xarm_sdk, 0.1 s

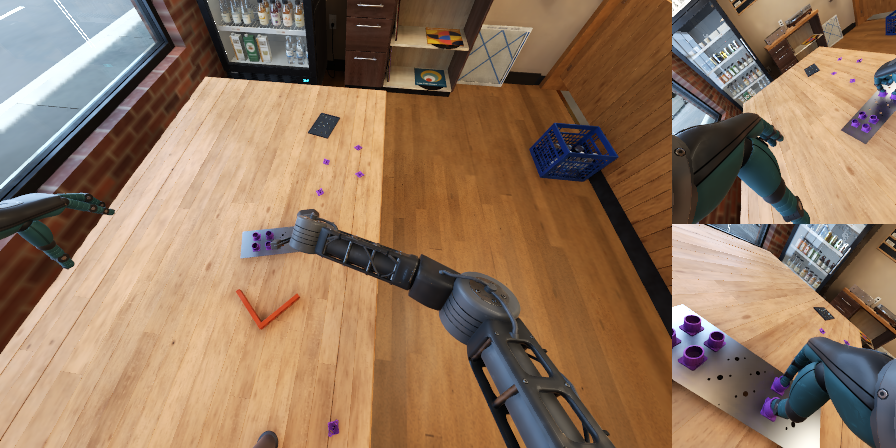R 544 146 34, 0 0 -100, 96 27 0, 11, tips 15 28 124, 15 65 126, 6 43 74, -10 40 66. L 359 526 285, 0 0 -100, -100 0 0, 96, tips 15 12 123, 21 -106 124, 4 -106 125, -13 -107 122. Base. Head 8 61. Camera 225 9 693, 48 7 -87, 14 -99 0
right.set_servo_cartesian([544.1, 145.8, 33.8, -179.9, -0.1, 105.5])
right.set_gripper_position(97)
right.move_thumb(15.1, 28.1, 124.1)
right.move_index(15.3, 64.8, 125.6)
right.move_middle(6.3, 43.3, 74.0)
right.move_ring(-10.1, 40.3, 66.0)
left.set_servo_cartesian([359.0, 525.8, 285.4, -180.0, 0.0, -90.0])
left.set_gripper_position(850)
left.move_thumb(15.0, 12.0, 123.1)
left.move_index(21.1, -105.6, 124.2)
left.move_middle(4.0, -106.2, 125.3)
left.move_ring(-12.6, -106.9, 121.5)
base.move(0.0, 0.0, 0.0)
head.move(7.9, 60.7)

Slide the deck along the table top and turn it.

right.set_servo_cartesian([544.5, 142.8, 32.8, -179.9, -0.1, 105.8])
right.set_gripper_position(113)
right.move_thumb(15.0, 26.4, 124.3)
right.move_index(15.4, 65.0, 125.0)
right.move_middle(6.2, 43.3, 73.7)
right.move_ring(-10.1, 40.3, 66.1)
left.set_servo_cartesian([358.8, 525.8, 285.4, -180.0, 0.0, -90.0])
base.move(0.0, -0.1, 0.0)
